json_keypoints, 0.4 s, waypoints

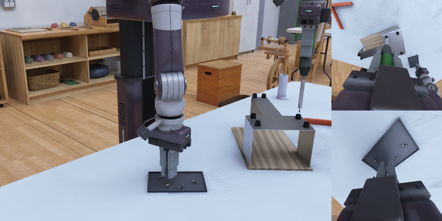R 389 -399 799, 0 0 -100, 98 22 0, 9. L 536 -14 1077, 2 0 -100, 24 -97 0, 32. Base. Camera 944 -971 1231, -67 67 -32, 71 71 1
{"right": {"points": [389.3, -398.8, 919.0, 374.6, -401.8, 799.1, 403.3, -395.4, 799.0]}, "left": {"points": [533.1, -13.9, 1196.8, 542.0, -39.0, 1076.9, 529.6, 11.7, 1076.8]}, "base": [0.0, 0.0, 0.000]}

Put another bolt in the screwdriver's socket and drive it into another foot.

{"right": {"points": [389.1, -398.9, 919.0, 374.4, -401.9, 799.1, 403.3, -395.5, 799.0]}, "left": {"points": [531.3, -13.1, 1189.6, 538.9, -33.3, 1069.7, 529.0, 7.7, 1069.6]}, "base": [-0.1, -0.1, 0.000]}
